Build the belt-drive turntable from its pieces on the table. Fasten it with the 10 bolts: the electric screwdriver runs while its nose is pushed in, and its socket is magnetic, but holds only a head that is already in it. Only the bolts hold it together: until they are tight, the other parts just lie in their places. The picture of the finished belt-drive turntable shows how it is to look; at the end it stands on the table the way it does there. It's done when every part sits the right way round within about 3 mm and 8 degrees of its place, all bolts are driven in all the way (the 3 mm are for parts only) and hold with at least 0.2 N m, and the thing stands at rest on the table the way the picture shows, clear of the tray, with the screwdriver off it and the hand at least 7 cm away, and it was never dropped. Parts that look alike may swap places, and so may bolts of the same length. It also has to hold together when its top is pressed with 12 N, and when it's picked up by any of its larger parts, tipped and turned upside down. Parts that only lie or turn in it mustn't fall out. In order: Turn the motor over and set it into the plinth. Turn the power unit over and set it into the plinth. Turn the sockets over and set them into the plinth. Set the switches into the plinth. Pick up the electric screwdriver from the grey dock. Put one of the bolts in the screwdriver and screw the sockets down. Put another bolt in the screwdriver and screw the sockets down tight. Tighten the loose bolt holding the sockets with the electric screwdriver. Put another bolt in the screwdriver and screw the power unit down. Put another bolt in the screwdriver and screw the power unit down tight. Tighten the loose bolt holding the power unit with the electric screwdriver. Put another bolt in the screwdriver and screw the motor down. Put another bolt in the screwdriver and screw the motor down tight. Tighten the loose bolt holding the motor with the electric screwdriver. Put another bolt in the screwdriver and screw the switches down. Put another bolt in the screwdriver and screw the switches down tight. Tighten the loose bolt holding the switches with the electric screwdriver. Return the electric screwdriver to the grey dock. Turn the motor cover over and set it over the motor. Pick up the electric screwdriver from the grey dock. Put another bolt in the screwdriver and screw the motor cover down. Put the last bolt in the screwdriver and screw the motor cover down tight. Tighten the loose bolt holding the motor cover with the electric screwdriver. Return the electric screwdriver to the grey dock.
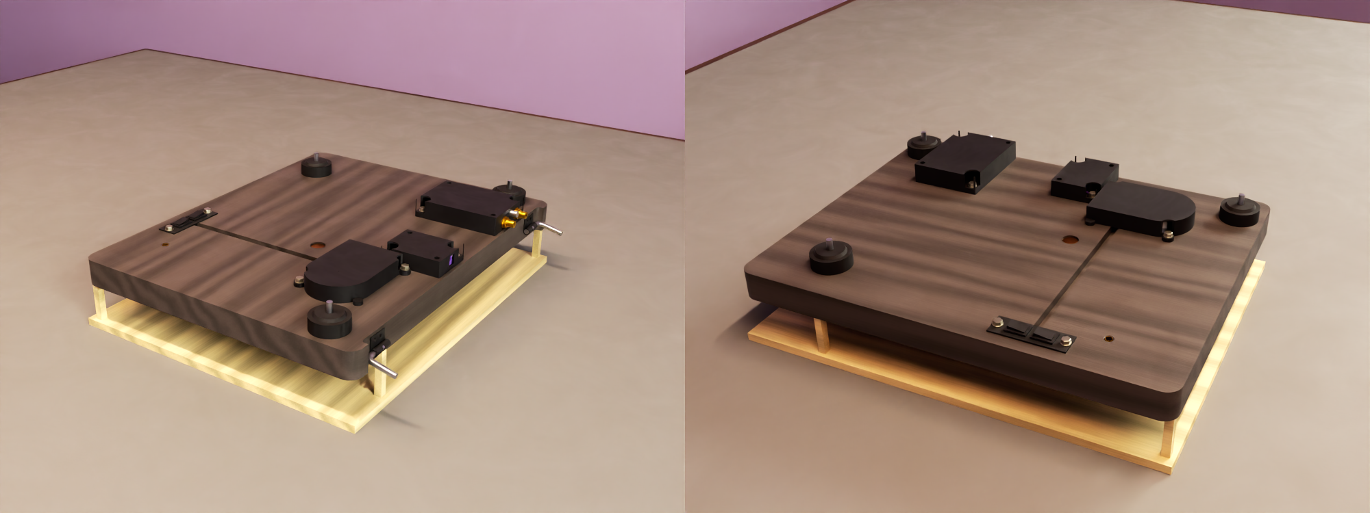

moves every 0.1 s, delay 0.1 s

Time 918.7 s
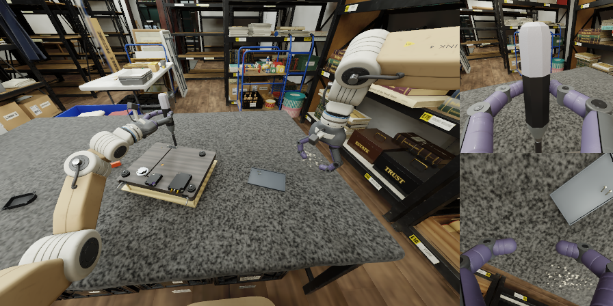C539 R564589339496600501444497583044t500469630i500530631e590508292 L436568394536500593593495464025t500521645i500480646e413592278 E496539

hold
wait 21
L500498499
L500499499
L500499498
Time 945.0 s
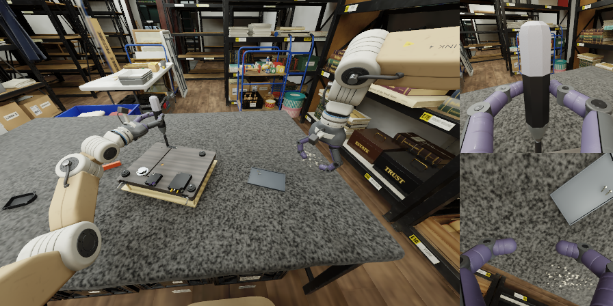C539 R564589339496600501444497583044t500469630i500530631e590508292 L425572396536498593593496464025t500521645i500480646e413590280 E496539

L500502498
hold
L500502499
L501503499
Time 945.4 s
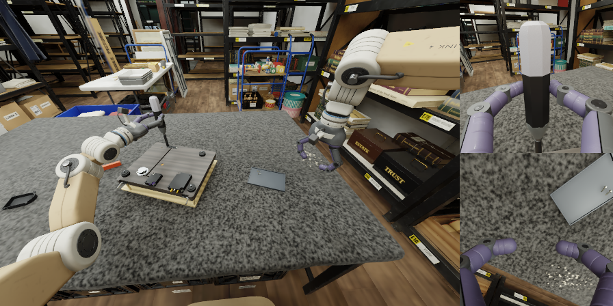C539 R564589339496600501444497583044t500469630i500530631e590508292 L425572396536498593593496464025t500521645i500480646e413590280 E496539

hold
hold
L500502498
hold
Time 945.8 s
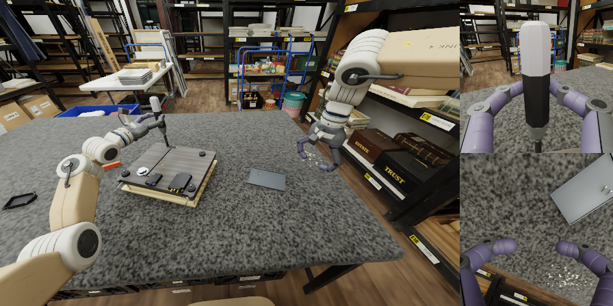C539 R564589339496600501444497583044t500469630i500530631e590508292 L425572396536498593593496464025t500521645i500480646e413590280 E496539

L500503499
L500503499
Lt500468484i500541478
Li500539480
